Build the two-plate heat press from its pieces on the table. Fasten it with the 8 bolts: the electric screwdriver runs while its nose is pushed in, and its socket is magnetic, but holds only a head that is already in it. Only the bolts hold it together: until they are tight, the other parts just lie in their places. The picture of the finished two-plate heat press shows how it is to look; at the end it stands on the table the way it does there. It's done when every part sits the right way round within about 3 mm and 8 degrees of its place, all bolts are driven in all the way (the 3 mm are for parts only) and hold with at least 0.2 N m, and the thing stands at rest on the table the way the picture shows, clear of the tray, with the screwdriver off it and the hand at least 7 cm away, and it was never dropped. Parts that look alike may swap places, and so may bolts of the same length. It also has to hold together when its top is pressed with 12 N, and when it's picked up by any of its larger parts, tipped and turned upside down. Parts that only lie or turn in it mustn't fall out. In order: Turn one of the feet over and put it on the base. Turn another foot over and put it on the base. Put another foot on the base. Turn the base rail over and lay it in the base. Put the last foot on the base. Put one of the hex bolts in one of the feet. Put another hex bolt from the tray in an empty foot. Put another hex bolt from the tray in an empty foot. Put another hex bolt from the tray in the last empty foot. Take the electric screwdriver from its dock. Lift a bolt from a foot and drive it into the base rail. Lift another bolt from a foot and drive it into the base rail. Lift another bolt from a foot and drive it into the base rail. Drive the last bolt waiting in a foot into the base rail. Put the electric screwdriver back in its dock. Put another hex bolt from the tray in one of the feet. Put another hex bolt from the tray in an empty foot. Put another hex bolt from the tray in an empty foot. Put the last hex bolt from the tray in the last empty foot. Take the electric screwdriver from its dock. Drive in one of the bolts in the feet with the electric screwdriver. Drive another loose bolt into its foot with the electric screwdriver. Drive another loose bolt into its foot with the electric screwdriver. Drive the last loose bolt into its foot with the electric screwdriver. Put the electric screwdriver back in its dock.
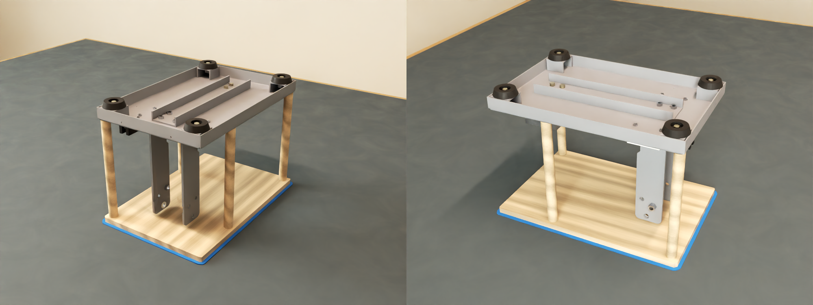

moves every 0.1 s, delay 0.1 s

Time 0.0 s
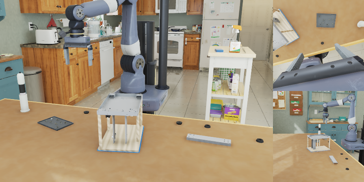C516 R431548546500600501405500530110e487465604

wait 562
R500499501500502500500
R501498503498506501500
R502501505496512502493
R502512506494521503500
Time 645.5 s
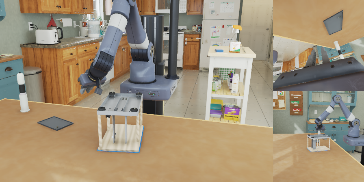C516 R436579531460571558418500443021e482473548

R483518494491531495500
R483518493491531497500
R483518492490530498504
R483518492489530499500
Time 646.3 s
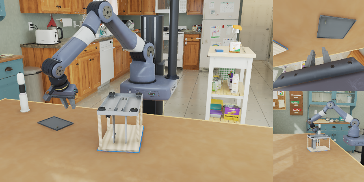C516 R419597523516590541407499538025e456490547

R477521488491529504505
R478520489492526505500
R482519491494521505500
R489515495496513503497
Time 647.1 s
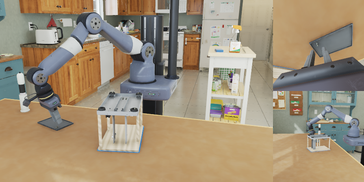C516 R409608517522595522429500571027e446500550

hold
R500499501
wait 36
R501500501500500500485
R502505501
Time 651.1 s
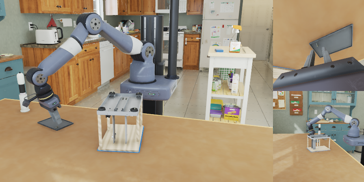C516 R409609517522595522429500571023e446501550

R502511501
R502512501
R501508501
R501504501
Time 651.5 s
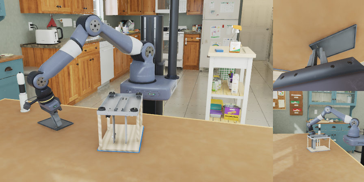C516 R410613518522595522429500571012e445503549

R501502501
R501502501
R501502501
hold
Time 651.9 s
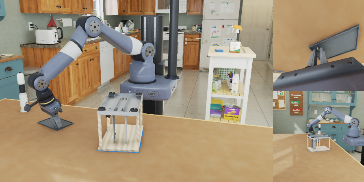C516 R410614518522595522429500571012e445504548

R500501501500500500488
hold
R500501501
hold
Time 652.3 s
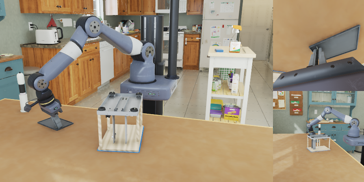C516 R410614518522595522429500571006e445504548

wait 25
R501498501
R501488501500502499500
R504476500499505497500
R516467497499511492500
R530464493499517488500
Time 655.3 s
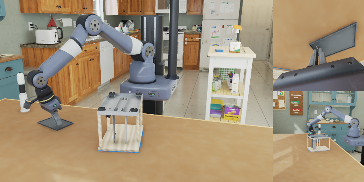C516 R411608517526594520433503575006e446499551

R538462491499520484500
R541460491499522481500
R541460490500522479500
R542458488501522477500
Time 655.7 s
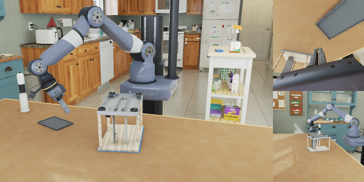C516 R427591513552585507461516591006e449490555

R542460485502521475500
R542461480503520473500
R540466475503517473500
R539470468504516472500
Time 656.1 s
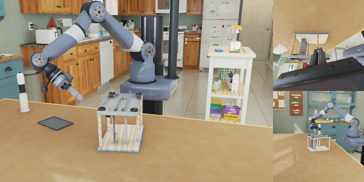C516 R447573504581557488500520598006e450488555

R534477462504513473500
R529483458503511474500
R526489455503509474500
R524493455503507476500
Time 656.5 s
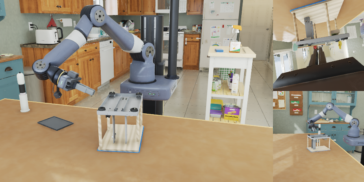C516 R459566489593528477521511597006e450497547

R520497459502504480500
R516500466501503484500
R511504476500502489500
R508506486500502494500
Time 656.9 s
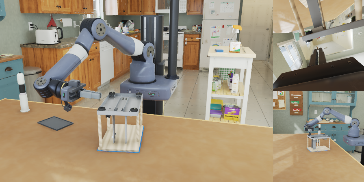C516 R466565473596504473527501596006e452510538

R504505493500501497500
R502503497
hold
hold
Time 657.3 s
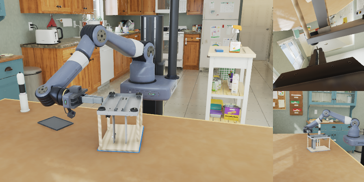C516 R468567470596500472528500596006e452513537

hold
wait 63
R501501499
R501504498
R501506498
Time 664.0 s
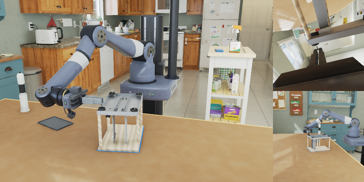C516 R468568469596500472528500596006e452514537

R501505500
R501504500
R500503500
hold
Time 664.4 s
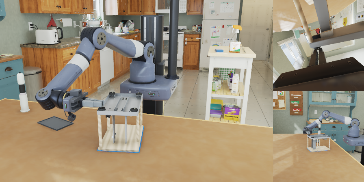C516 R468570468596500472528500596006e452516536

R501500501
R501500502
hold
R500500502
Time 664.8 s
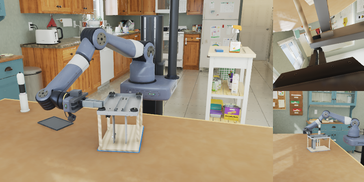C516 R468570468596500472528500596006e452516536

R499501502
R499501501
R500502501
hold
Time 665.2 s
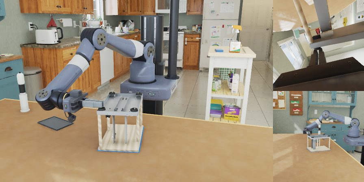C516 R468570468596499472528500596006e452517536

hold
hold
hold
hold
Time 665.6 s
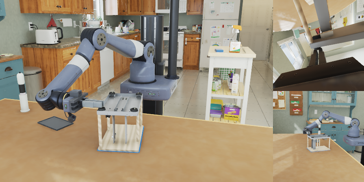C516 R468570468596499472528500596006e452517536

hold
hold
hold
hold
R500500502
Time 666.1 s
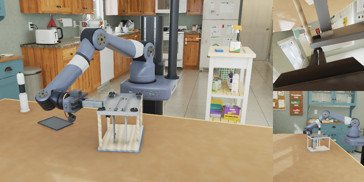C516 R468570468596499472528500596006e452517536

hold
R500500501
hold
R501500501
